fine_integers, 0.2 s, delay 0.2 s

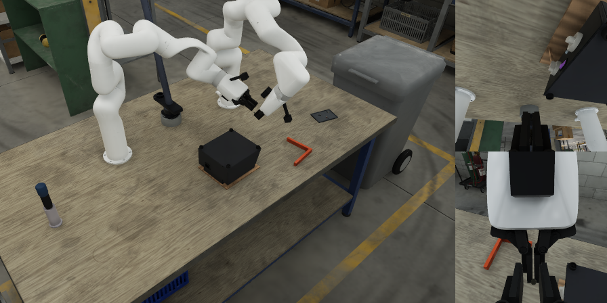R 400 143 249, 84 31 -44, 35 -94 0, 17. L 447 157 217, -51 -20 -83, 34 -94 2, 2. Camera 1377 -847 1172, -57 50 -65, 66 75 1
39984,14270,24929,-24772,-4383,-15445,1681,44731,15717,21687,28582,4982,-8570,200

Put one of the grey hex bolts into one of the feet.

40789,14207,23689,-24777,-4397,-15456,1276,44719,15709,21693,28584,4993,-8553,44
